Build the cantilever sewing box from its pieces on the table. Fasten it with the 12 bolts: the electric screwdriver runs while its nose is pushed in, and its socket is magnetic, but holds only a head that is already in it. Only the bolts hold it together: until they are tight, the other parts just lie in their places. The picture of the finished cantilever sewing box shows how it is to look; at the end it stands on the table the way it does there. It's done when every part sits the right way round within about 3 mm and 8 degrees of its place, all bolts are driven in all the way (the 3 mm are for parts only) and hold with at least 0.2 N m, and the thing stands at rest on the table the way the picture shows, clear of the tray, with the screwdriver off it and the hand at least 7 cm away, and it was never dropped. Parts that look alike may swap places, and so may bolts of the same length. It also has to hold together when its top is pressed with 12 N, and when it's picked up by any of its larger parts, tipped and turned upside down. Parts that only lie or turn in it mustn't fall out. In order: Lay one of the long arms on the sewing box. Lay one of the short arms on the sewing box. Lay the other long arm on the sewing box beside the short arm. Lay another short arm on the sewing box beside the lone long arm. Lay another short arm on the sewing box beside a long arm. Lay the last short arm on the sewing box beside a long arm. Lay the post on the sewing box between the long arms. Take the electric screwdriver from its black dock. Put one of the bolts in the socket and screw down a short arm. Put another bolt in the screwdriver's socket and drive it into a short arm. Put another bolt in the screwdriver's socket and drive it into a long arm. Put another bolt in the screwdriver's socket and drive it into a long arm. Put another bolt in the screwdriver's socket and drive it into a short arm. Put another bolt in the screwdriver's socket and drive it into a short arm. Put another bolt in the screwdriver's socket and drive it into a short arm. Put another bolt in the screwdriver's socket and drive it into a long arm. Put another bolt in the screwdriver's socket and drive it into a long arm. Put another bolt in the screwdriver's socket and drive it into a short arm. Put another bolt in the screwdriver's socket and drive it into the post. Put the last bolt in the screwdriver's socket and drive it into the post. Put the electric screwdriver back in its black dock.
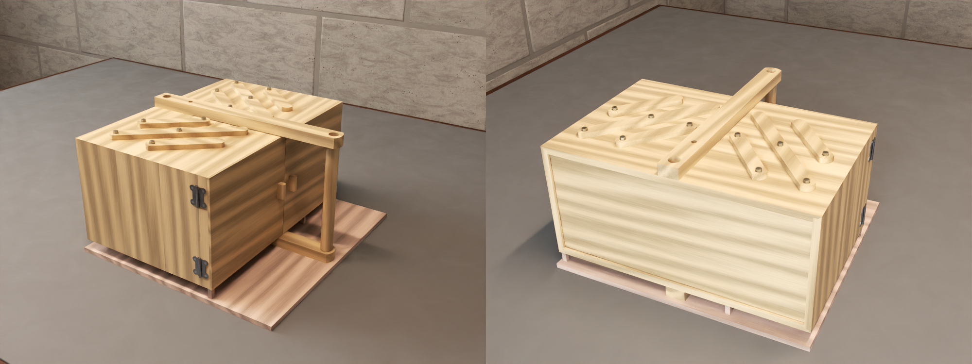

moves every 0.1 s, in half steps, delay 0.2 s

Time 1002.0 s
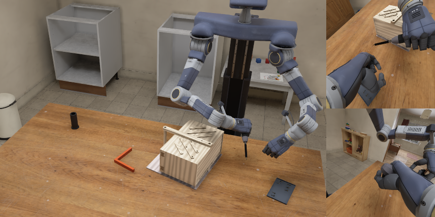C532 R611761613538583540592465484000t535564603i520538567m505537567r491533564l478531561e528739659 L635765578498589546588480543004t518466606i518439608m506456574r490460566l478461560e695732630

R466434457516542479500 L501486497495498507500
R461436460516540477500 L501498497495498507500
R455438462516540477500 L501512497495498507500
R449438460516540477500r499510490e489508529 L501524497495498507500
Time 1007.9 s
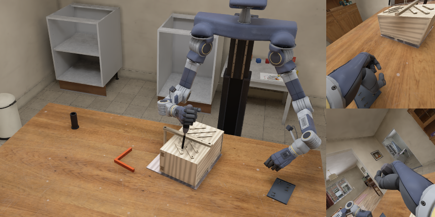C532 R550717581597500474476461411000t535564603i520538567m505537567r491533563l478531561e532751687 L638787576480591536587500549004t518466606i518439608m506456574r490460566l478461560e690742642

hold
Rr500511490
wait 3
Rr499510490
hold
hold
Rr498510490
Rl500511486
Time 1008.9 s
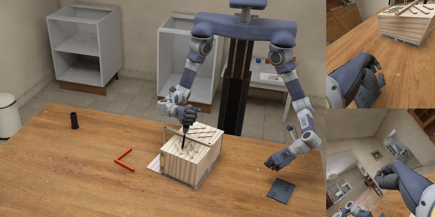C532 R550717581597500474476461411000t535564603i520538567m505537567r491533563l478531561e532751687 L638787576480591536587500549004t518466606i518439608m506456574r490460566l478461560e690742642

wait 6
Rm500508493
hold
hold
hold
hold
hold
R500502504499500503500
R500504504
R499506503r499511490l499510486
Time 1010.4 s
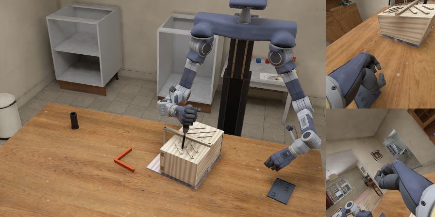C532 R550717581597500474476461411000t535564603i520538567m506537568r491533563l478531561e532751687 L638787576480591536587500549004t518466606i518439608m506456574r490460566l478461560e690742642

R501506502
R502506503
R500504504m500507492
R499502503499500503500
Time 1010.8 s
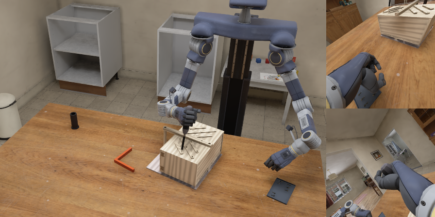C532 R550719581597501474476461411000t535564603i520538567m506537568r491533563l478531561e533752687 L638787576480591536587500549004t518466606i518439608m506456574r490460566l478461560e690742642

hold
R502500503
R503500505
R503500505
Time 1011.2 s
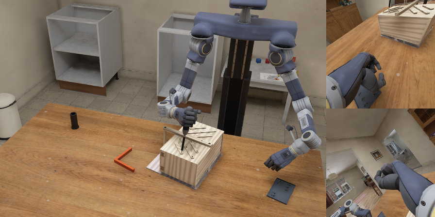C532 R550720581597501474477461411000t535564603i520538567m506537567r491533563l478531561e533752687 L638787576480591536587500549004t518466606i518439608m506456574r490460566l478461560e690742642

R503498505
R500496500502500499500
R495494491507500496500i501507493
R490494483513500495500
